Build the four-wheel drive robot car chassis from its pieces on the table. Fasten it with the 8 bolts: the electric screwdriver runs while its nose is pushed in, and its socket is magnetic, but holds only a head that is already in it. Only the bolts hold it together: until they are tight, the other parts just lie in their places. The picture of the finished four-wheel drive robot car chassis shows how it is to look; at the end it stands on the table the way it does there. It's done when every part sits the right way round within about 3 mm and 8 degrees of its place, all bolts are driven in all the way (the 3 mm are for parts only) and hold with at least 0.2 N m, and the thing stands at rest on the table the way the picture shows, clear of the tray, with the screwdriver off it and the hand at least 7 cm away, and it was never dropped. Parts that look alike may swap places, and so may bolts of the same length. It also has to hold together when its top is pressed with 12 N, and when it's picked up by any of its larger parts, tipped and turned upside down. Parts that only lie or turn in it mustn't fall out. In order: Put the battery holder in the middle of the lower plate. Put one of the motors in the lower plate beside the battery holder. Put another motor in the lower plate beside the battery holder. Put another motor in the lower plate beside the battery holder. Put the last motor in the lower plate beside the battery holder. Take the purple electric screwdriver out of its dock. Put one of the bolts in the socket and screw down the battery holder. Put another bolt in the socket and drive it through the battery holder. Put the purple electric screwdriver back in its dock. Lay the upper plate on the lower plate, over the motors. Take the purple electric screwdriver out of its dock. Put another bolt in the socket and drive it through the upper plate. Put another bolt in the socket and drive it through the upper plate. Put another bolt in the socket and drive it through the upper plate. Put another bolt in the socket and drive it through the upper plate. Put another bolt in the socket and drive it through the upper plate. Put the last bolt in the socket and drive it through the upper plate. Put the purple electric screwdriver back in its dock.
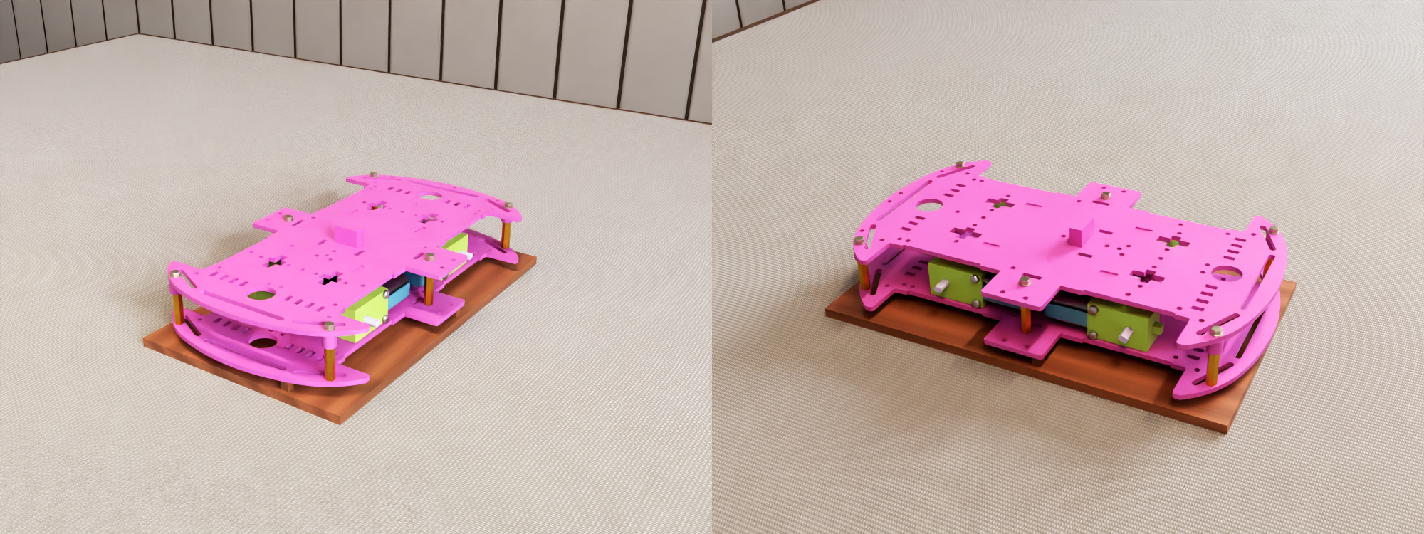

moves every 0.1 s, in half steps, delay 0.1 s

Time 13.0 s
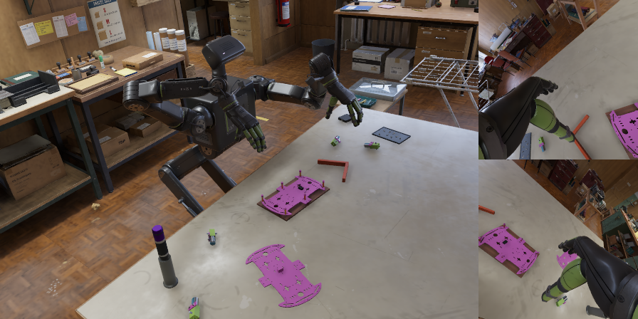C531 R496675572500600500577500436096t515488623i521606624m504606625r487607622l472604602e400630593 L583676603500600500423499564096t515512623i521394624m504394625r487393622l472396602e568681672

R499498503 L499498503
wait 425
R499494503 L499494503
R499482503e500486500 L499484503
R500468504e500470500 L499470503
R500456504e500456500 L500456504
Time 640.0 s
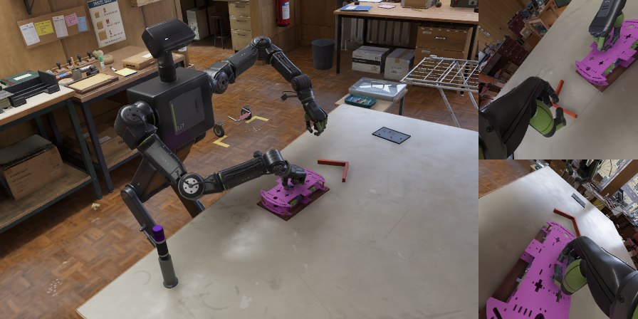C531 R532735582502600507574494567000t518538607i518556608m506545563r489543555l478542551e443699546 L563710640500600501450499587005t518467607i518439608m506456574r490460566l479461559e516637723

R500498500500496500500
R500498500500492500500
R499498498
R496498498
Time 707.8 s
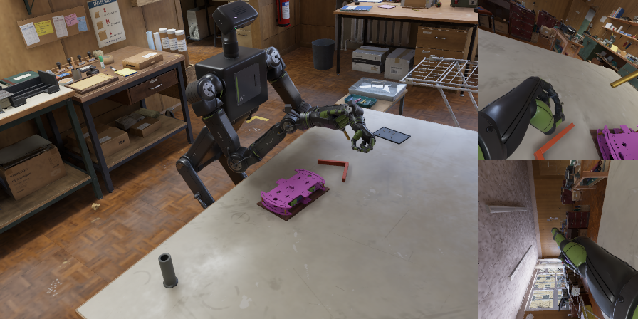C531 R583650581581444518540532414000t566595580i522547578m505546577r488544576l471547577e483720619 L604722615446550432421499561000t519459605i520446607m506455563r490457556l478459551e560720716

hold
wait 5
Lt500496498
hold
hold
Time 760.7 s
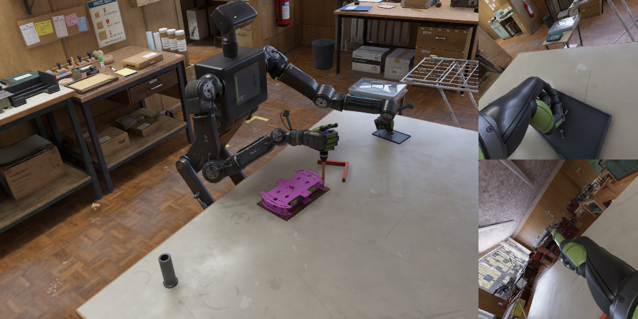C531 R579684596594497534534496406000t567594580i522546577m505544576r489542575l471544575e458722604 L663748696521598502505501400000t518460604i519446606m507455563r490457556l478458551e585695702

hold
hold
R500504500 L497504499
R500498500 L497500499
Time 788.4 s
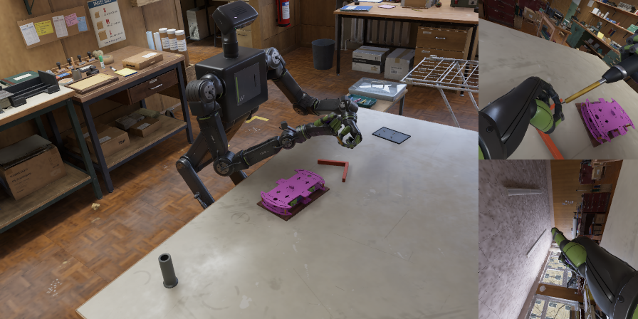C531 R579666606567436537558514420000t567595580i522546577m505543576r489541575l471543575e467727625 L591721627432548444433491574000t518458606i520449607m507455562r490457556l478458551e565716732

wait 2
Lt500496497i500503498m500500502r500501501l500500501
Lt500502499i500497499m500501506r500501502l500501503
Lt499508501i499491500m500503508r500504507l501502507
Lt499509501i498491501m499500508r500502506l501502504
Lm499500506
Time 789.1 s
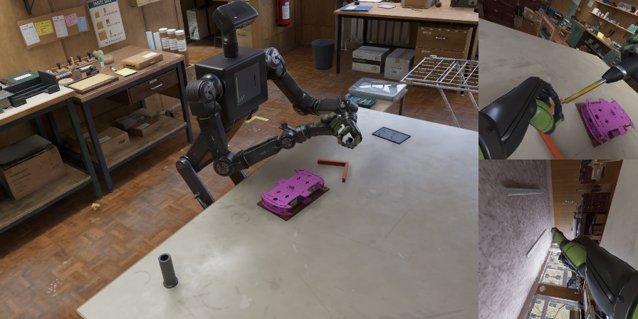C531 R579666606567436537558514420000t567595580i522546577m505543576r489541575l471543575e467727625 L591721627432548444433491574000t518460606i520446606m507456568r490459558l478460554e565716732

Lt500503500m500499504r500500502l500500502
Li500499500m500500502r500500502l500500503
Lm500500501r500500502
L502494503r500500502
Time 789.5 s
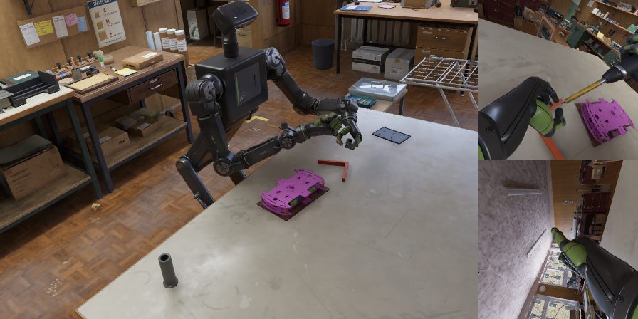C531 R579666606567436537558514420000t567595580i522546577m505543576r489541575l471543575e467727625 L591721627432548444433491574004t517467607i518439608m506456574r490460563l478461558e565716732

L508490509r500500502l500500501
R493492497 L516480518
R491484494 L522470527
R479476485498500501500 L511470521502508489500
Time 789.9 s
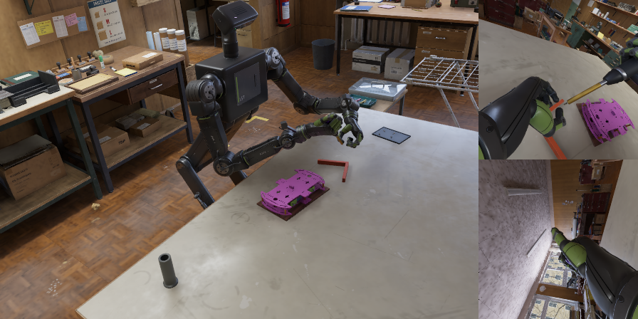C531 R579666606567436537558514420000t567595580i522546577m505543576r489541575l471543575e467727625 L593719629432548444433491574004t517467607i518439608m506456574r490460566l478461559e566715733

R462470474495498503500 L490478506507520474500
R440478465488494508500 L466486491510528463500
R417492463479490511500 L447492484509530459500
R403500467474490514500 L437494483511530458500
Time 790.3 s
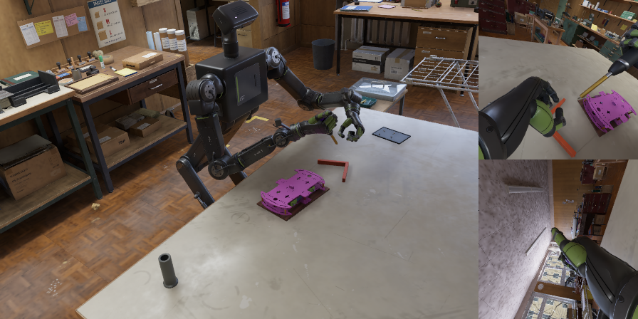C531 R571661601568440542559512420000t567595580i522546577m505543576r489541575l471543575e460725613 L592715632435561455442499582004t517467607i518439608m506456574r490460566l478461559e571711734

R402500472474490514500 L435492484512530459500
R404504476474488514500i500500496 L437492483511532458500
R407508474475488516500 L440494481511532458500
R407510474475488516500 L440494481512532459500
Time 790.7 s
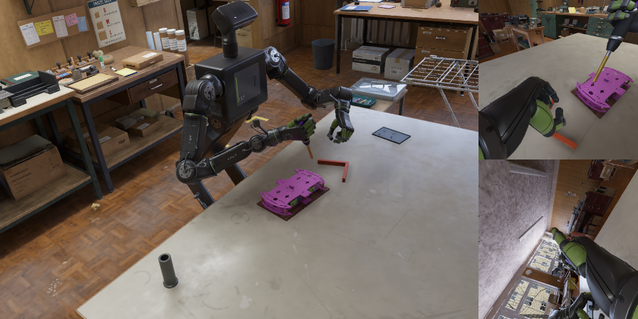C531 R553663596570455555564505423000t567595580i522546577m505543576r489541575l471543575e431710590 L580715629448581473461506592004t517467607i518439608m506456574r490460566l478461559e576708730

R407508476474488514500 L439492482510532460500
R420506482477490512500 L448494486508526464500
R439506489484492508500 L459496491506520472500
R448506493485494507500 L465498494505516478500
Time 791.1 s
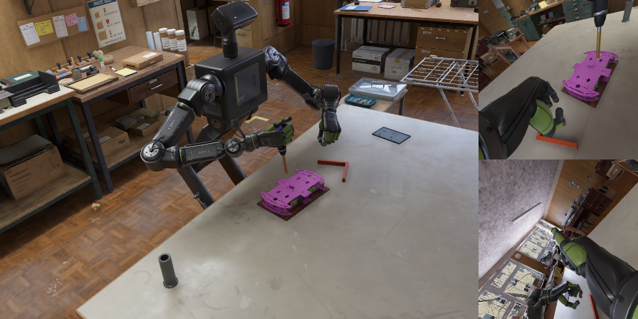C531 R531666590569477569570498429000t567595580i522546577m505543576r489541575l471543575e406683581 L567715625474596491488506599004t517467607i518439608m506456574r490460566l478461559e579705721

R450508492485494507500r500500496e457438511 L470498493504516481500
R451510491485494507500 L471498495504516481500
R450512489485494507500e466466521 L473498496505514482500
R456516490487494506500 L476496496504512483500
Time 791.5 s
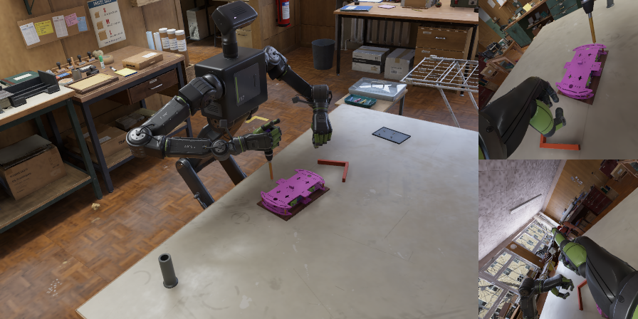C531 R521668589567487573573496432000t566595580i522546577m505543576r489541574l471543575e397669583 L562715624488599496500504600004t517467607i518439608m506456574r490460566l478461559e580704714

R467528493492496505500 L480496498503510486500
R479536497495498503500 L486496500502506492500
R490532499
R498520501
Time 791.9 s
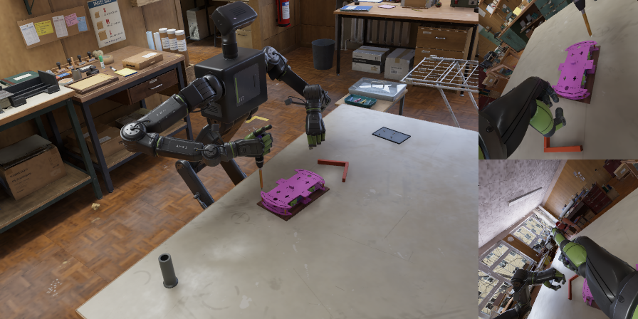C531 R512675587565495576576494435000t566595580i522546577m505543576r489541574l471543575e392667587 L557715623499600500509500600004t517467607i518439608m506456574r490460566l478461559e581703709

R502508503497500502500 L501498502500500500500
hold
R499498503
hold
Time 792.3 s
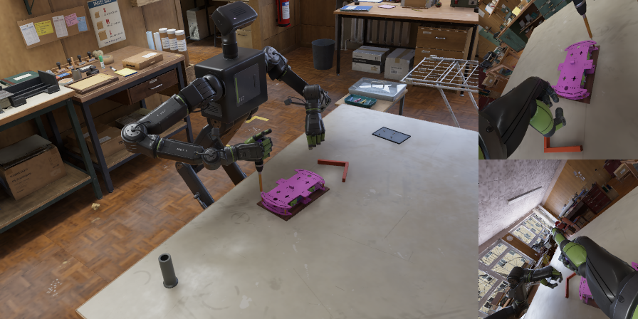C531 R512678587565496576576494435000t566595580i522546577m505543576r489541574l471543575e392668587 L557715622500600500509500600004t517467607i518439608m506456574r490460566l478461559e581703709

hold
hold
hold
hold
hold
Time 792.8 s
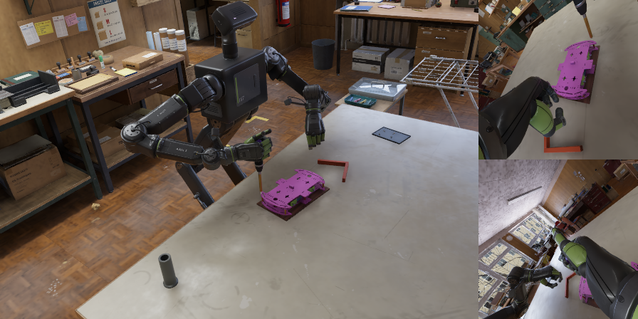C531 R512678587565496576576494435000t566595580i522546577m505543576r489541574l471543575e392668587 L557715622500600500509500600004t517467607i518439608m506456574r490460566l478461559e581703709

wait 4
R502498503
R504498507
R505500508
hold
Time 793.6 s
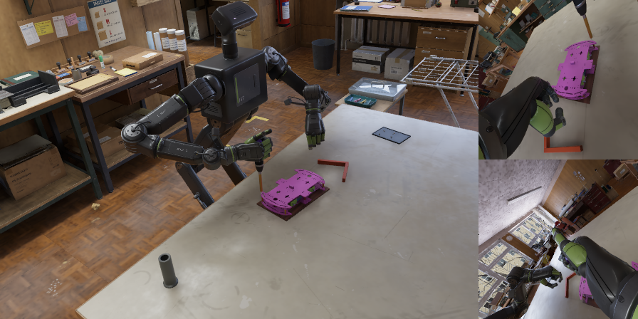C531 R512679587565496576576494435000t566595580i522546577m505543576r489541574l471543575e392668587 L557715622500600500509500600004t517467607i518439608m506456574r490460566l478461559e581703709

R502498503
R502500503
R499502503
R499502503e500508504
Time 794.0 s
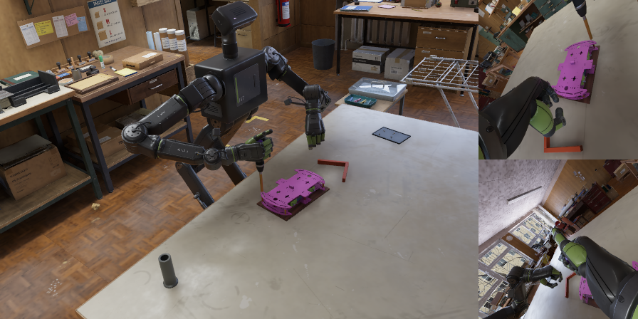C531 R513679588565496576576494435000t566595580i522546577m505543576r489541574l471543575e393668586 L557715622500600500509500600004t517467607i518439608m506456574r490460566l478461559e581703709

hold
R501500502
R501502502
hold
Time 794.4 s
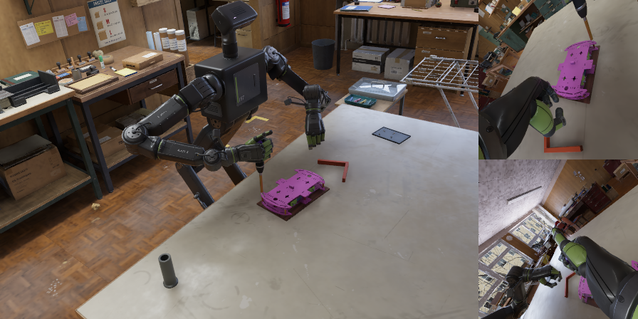C531 R513680588565496576576494435000t566595580i522546577m505543576r489541574l471543575e393669587 L557715622500600500509500600004t517467607i518439608m506456574r490460566l478461559e581703709

R500498504
R500500504
hold
hold
hold
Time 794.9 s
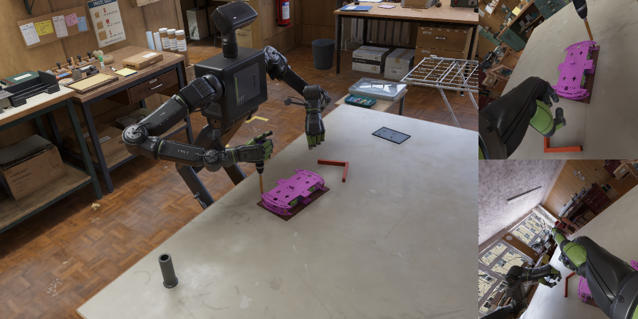C531 R513681588565496576576494435000t566595580i522546577m505543576r489541574l471543575e393670587 L557715622500600500509500600004t517467607i518439608m506456574r490460566l478461559e581703709

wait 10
R500498504
R500502504
R499504503
R501506502
R501506502
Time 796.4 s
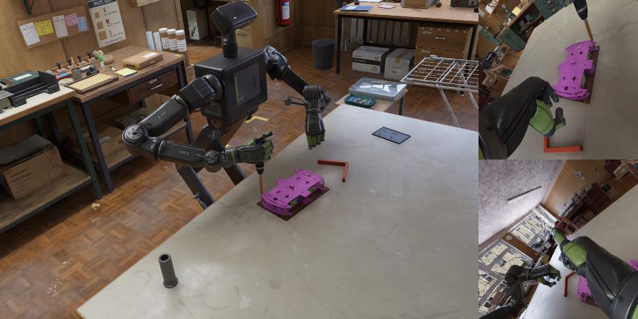C531 R513682588565497576576494435000t566595580i522546577m505543576r489541574l471543575e393670587 L557715622500600500509500600004t517467607i518439608m506456574r490460566l478461559e581703709

R501508502
hold
hold
R498504501
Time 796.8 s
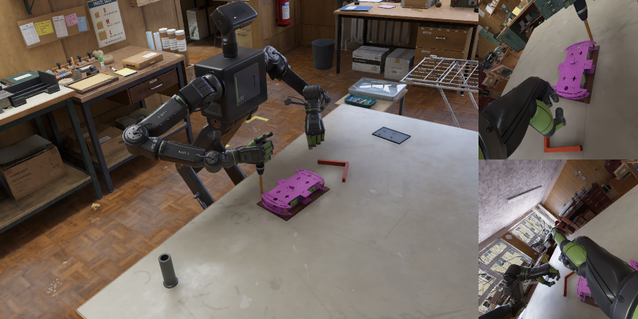C531 R513682588565497576576494435000t567595580i522546577m505543576r489541574l471543575e393670587 L557715623500600500509500600004t517467607i518439608m506456574r490460566l478461559e581703709

hold
hold
R500504500e503492493
R500506500
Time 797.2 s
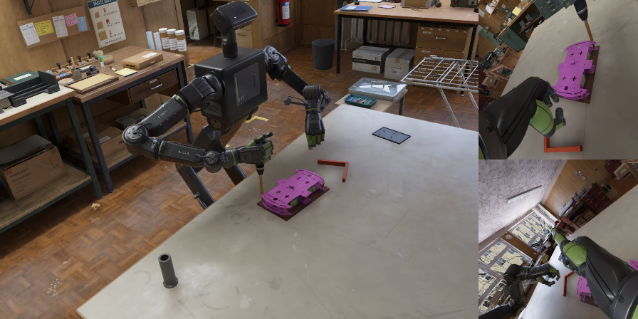C531 R513682588565497576576494435000t567595580i522546577m505543576r489541574l471543575e393670587 L557715622500600500509500600004t517467607i518439608m506456574r490460566l478461559e581703709

hold
hold
R500506500
hold
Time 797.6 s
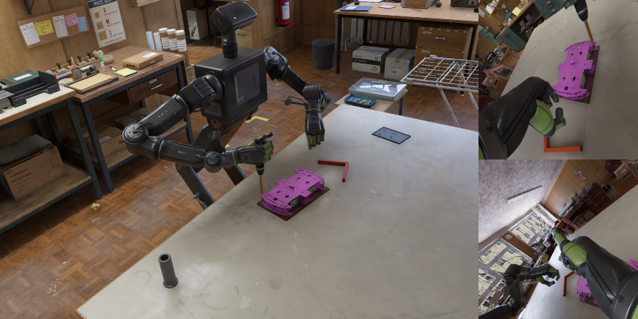C531 R513683588565498576576494435000t567595580i522546576m505543576r489541574l471543575e394669586 L557715622500600500509500600004t517467607i518439608m506456574r490460566l478461559e581703709

hold
hold
hold
R498506501
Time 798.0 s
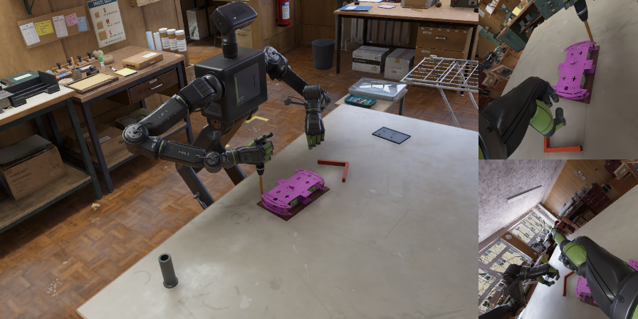C531 R513683588565498576576494435000t567595580i522546577m505543576r489541574l471543575e394669586 L557715622500600500509500600004t517467607i518439608m506456574r490460566l478461559e581703709

L502498503
L510498505500496500500
L523498507500488500500
R500506500 L540496510498476501500
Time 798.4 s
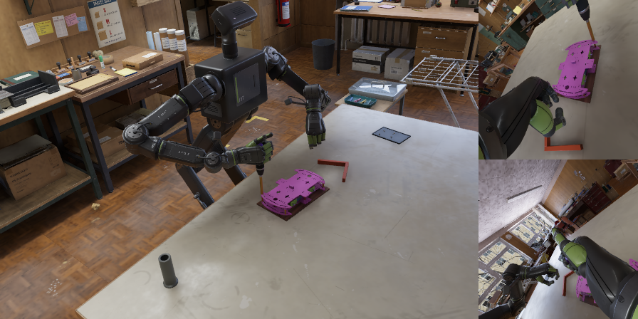C531 R513683588565498576576494435000t567595580i522546576m505543576r489541574l471543575e394669586 L558714623500600500507500600004t517467607i518439608m506456574r490460566l478461559e581703709

L558496513497466502500
L577496517497456502500
L590498519498446504500
R500506500 L592498522498444504500
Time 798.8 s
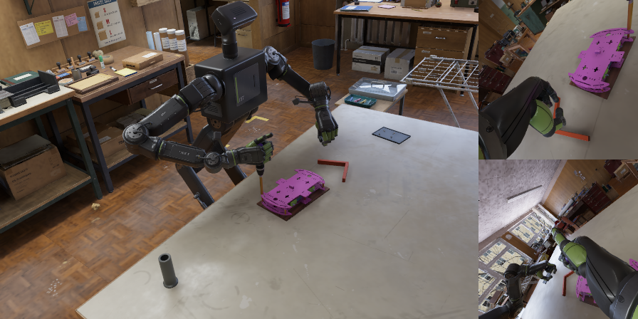C531 R513683588565498576576494435000t567595580i522546577m505543576r489541574l471543575e394669586 L570714625499600498483502599004t517467607i518439608m506456574r490460566l478461559e582703715

L590500526498442501500
L591498523498442501500
L594498521497442502500
R497506499 L594498521497442502500
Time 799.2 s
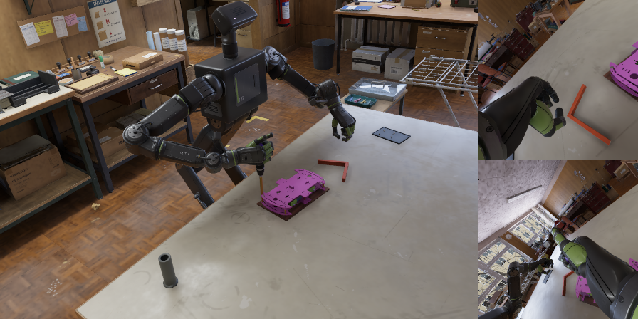C531 R513684588565498576576494435000t567595580i522546577m505543576r489541574l471543575e394669585 L592714630497600495438502579004t517467607i518439608m506456574r490460566l478461559e582703719

L596496524498442501500
L597492526498442501500
R499506498 L594492528497442502500
L586496531497444502500
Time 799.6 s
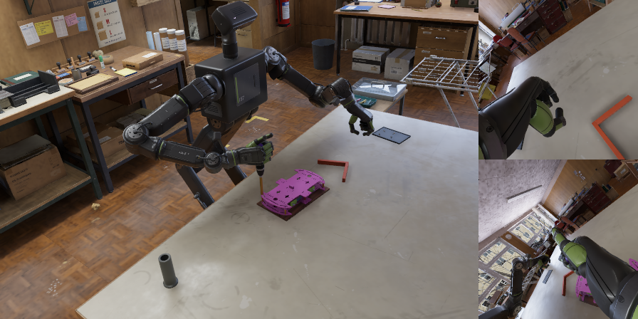C531 R513684588565498576576494435000t567595580i522545576m505543576r489541574l471543575e394669586 L614713635498600492410502544004t517467607i518439608m506456574r490460566l478461559e583701718

Ri500500496m500501495r500500496l500500498 L581498534498444501500
L572502539498442501500
L565506546497442499500
R497506499 L559510552498444497500
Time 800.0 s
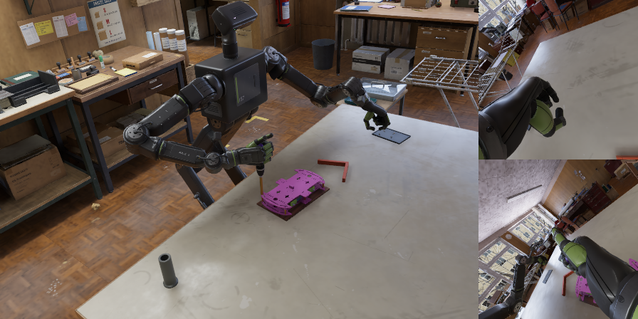C531 R513684588565498576576494435000t567594580i522545576m505543575r489540574l472543574e394669585 L631713643500599489400500501004t517467607i518439608m506456574r490460566l478461559e584700714

L556514559498442497500
L555518567498442497500
L551520572498442497500e503496508
L549520573498442497500
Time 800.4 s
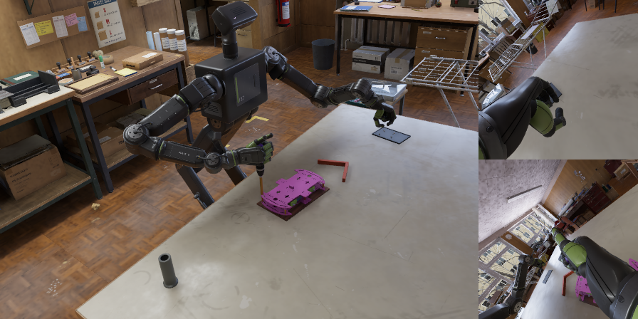C531 R513684588565498576576494435000t567594580i522545576m505543575r489540574l472543574e394669586 L644717657507599488409502458004t517467607i518439608m506456574r490460566l478461559e584700714

L549518573498444497500
L549518573498444497500
L549518573498442497500
L544518574498442497500
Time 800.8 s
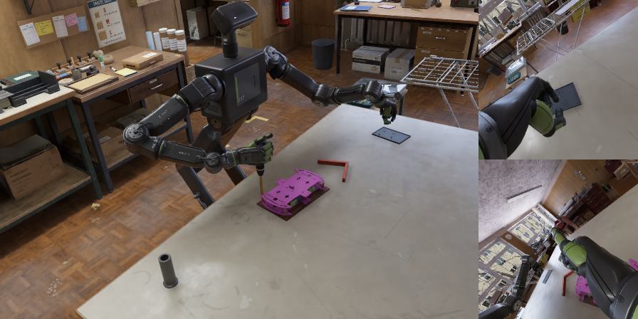C531 R513684588565498576576494435000t567594580i522545576m505543575r489540574l472543574e394669586 L655721673514599491436502424004t517467607i518439608m506456574r490460566l478461559e585699714

L541518571498442497500
L537528562498444497500
R497506499 L531540549498444497500
L517550527498450497500
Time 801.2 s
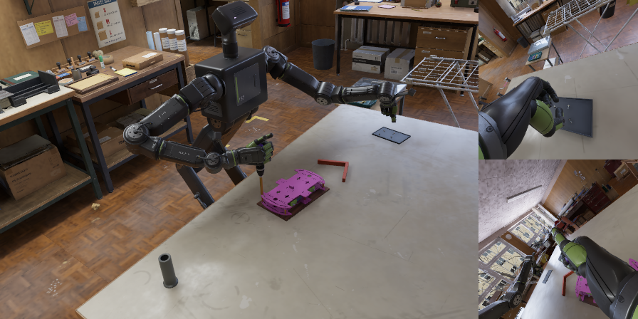C531 R513684588565498576576494435000t567594580i522545576m505543575r489540574l472543574e394669586 L665728688518598496474501403004t517467607i518439608m506456574r490460566l478461559e587694710

L504554507498462497500
L499556498501480497500
L499550498502494499500
R497506499 L498540501
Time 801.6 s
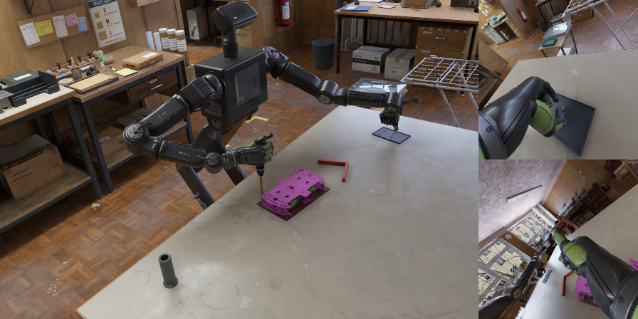C531 R513684588565498576576494435000t567594580i522545576m505543575r489540574l472543574e394669586 L666740690520598500498500400004t517467607i518439608m506456574r490460566l478461559e589689701

L498524501
L500512500
L500502500
hold
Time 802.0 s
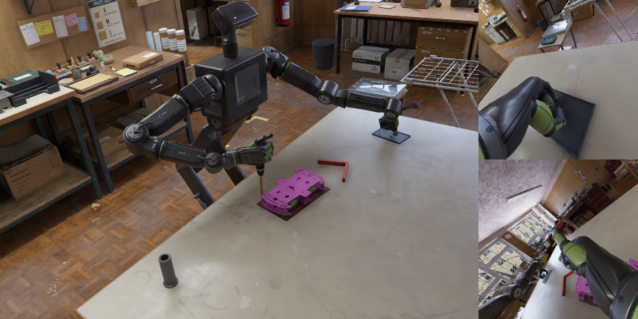C531 R513684588565498576576494435000t567594580i522545576m505543575r489540574l472543574e394669585 L666745690520598500498501400004t517467607i518439608m506456574r490460566l478461559e588689699

hold
hold
hold
hold
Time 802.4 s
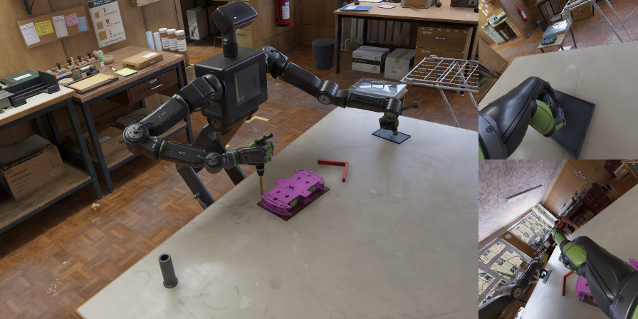C531 R513684588565498576576494435000t567594580i522545576m505543575r489540574l472543574e394669585 L666745690521598500498501400004t517467607i518439608m506456574r490460566l478461559e588689699

hold
hold
hold
hold
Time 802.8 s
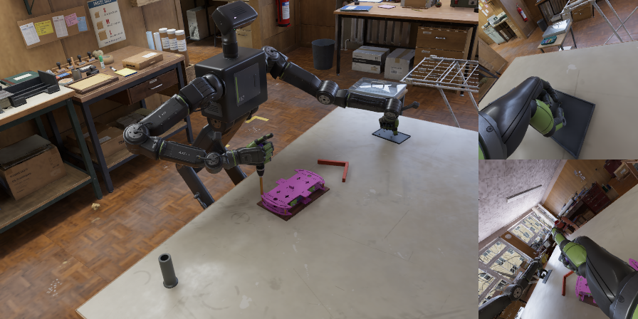C531 R513684588565498576576494435000t567594580i522545576m505543575r489540574l472543574e394669585 L666745690521598500498501400004t517467607i518439608m506456574r490460566l478461559e588689699

hold
hold
hold
hold
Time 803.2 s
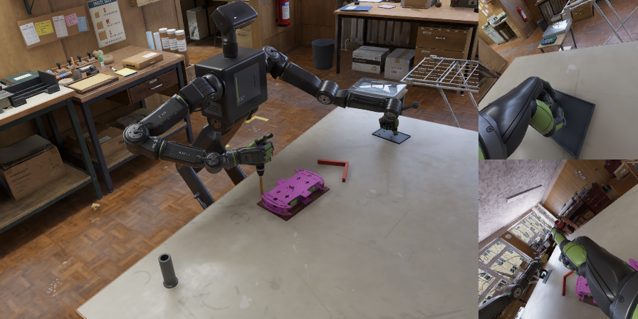C531 R513684588565498576576494435000t567594580i522545576m505543575r489540574l472543574e394669585 L666745690521598500498501400004t517467607i518439608m506456574r490460566l478461559e588689699

hold
hold
hold
L498504504
